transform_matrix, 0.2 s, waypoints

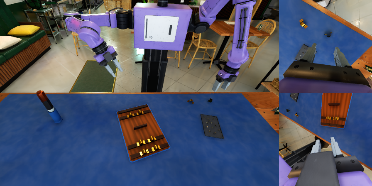R 440 -216 266, -1 45 -89, 63 -69 -36, 36. L 352 383 141, 0 0 -100, -37 93 0, 60. Base. Camera 989 -58 634, -74 -5 -68, -9 100 2
right matrix: 0.775 0.632 -0.007 0.440 0.566 -0.688 0.455 -0.216 0.283 -0.356 -0.891 0.266; gripper: 0.036
left matrix: -0.930 -0.367 -0.005 0.352 -0.367 0.930 -0.002 0.383 0.006 0.000 -1.000 0.141; gripper: 0.060
base: 0.000 0.000 0.000

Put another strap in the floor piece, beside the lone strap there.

right matrix: 0.912 0.411 -0.003 0.441 0.343 -0.756 0.558 -0.172 0.226 -0.510 -0.830 0.267
left matrix: -0.765 -0.644 -0.004 0.330 -0.644 0.765 -0.004 0.378 0.006 0.000 -1.000 0.109
